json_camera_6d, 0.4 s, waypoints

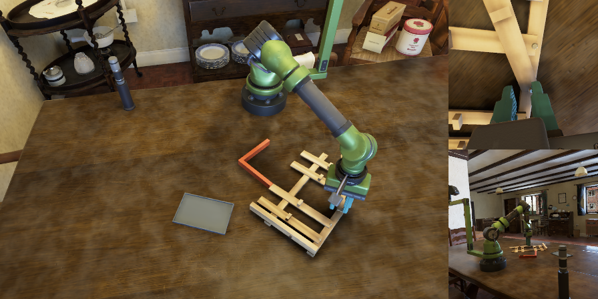R 305 145 811, 9 69 72, 90 25 -35, 22. Camera 1508, -4 -67 -74
{"arm": {"position": [0.305, 0.145, 0.811], "rotation": [0.417, -0.680, 0.603, 0.905, 0.246, -0.349], "gripper": 0.022}}

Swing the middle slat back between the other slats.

{"arm": {"position": [0.305, 0.131, 0.797], "rotation": [0.449, -0.669, 0.592, 0.889, 0.270, -0.370], "gripper": 0.034}}
